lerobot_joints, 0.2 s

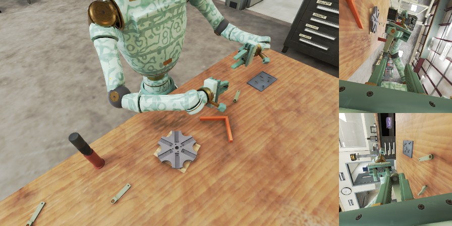R joints 53 24 -54 85 129 -59 24, 511 37 169, -1 97 -25, 21 -24 -95, 17. L joints 23 35 -11 92 154 -95 -142, 453 174 190, 0 -100 0, 0 0 100, 40. Torso joints 295. Base. Camera 817 -473 712, -51 34 -79, 63 77 -7
{"right_j1.pos": 52.6, "right_j2.pos": 24.5, "right_j3.pos": -53.9, "right_j4.pos": 84.6, "right_j5.pos": 129.3, "right_j6.pos": -59.0, "right_j7.pos": 24.0, "right_grip.pos": 16, "left_j1.pos": 22.6, "left_j2.pos": 35.3, "left_j3.pos": -10.9, "left_j4.pos": 92.3, "left_j5.pos": 153.9, "left_j6.pos": -95.1, "left_j7.pos": -142.0, "left_grip.pos": 36, "t1.pos": 294.5, "forward.pos": 0.0, "left.pos": 0.0, "turn_left.pos": 0.0}

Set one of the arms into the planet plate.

{"right_j1.pos": 58.4, "right_j2.pos": 27.9, "right_j3.pos": -57.8, "right_j4.pos": 84.7, "right_j5.pos": 124.7, "right_j6.pos": -66.0, "right_j7.pos": 24.0, "right_grip.pos": 0, "left_j1.pos": 22.5, "left_j2.pos": 35.3, "left_j3.pos": -9.8, "left_j4.pos": 91.9, "left_j5.pos": 154.7, "left_j6.pos": -96.8, "left_j7.pos": -141.2, "left_grip.pos": 36, "t1.pos": 293.8, "forward.pos": 0.0, "left.pos": 0.0, "turn_left.pos": 0.0}
